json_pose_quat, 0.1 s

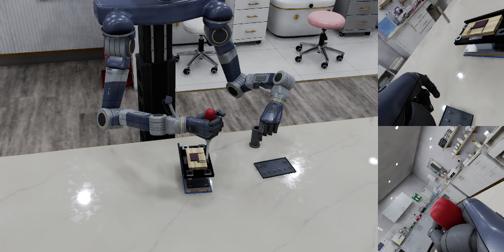R 504 49 320, -10 99 9, 99 10 8, 0, tips 35 61 104, 19 35 71, 6 36 68, -9 32 63, -22 31 61. L 434 271 132, 9 -10 -99, -65 75 -14, 41, tips 15 -8 120, 15 -83 118, 6 -44 75, -10 -40 66, -21 -39 59. Base. Camera 1620 -558 1149, -76 32 -57, 38 93 2
{"right": {"position": [0.504, 0.049, 0.320], "rotation": [0.527, -0.432, -0.520, -0.515], "gripper": 0.000, "thumb": [0.035, 0.061, 0.104], "index": [0.019, 0.035, 0.071], "middle": [0.006, 0.036, 0.068], "ring": [-0.009, 0.032, 0.063], "little": [-0.022, 0.031, 0.061]}, "left": {"position": [0.434, 0.271, 0.132], "rotation": [0.025, -0.348, 0.935, -0.063], "gripper": 0.041, "thumb": [0.015, -0.008, 0.120], "index": [0.015, -0.083, 0.118], "middle": [0.006, -0.044, 0.075], "ring": [-0.010, -0.040, 0.066], "little": [-0.021, -0.039, 0.059]}, "base": [0.000, 0.000, 0.000]}

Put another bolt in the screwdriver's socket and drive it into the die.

{"right": {"rotation": [0.525, -0.434, -0.522, -0.514], "thumb": [0.035, 0.063, 0.103], "index": [0.021, 0.046, 0.056], "middle": [0.005, 0.046, 0.058], "ring": [-0.010, 0.044, 0.055], "little": [-0.021, 0.039, 0.046]}, "left": {"position": [0.450, 0.273, 0.094], "rotation": [0.013, -0.259, 0.965, -0.044], "gripper": 0.027, "thumb": [0.016, -0.018, 0.106], "index": [0.017, -0.073, 0.107], "ring": [-0.010, -0.040, 0.065], "little": [-0.021, -0.040, 0.059]}}
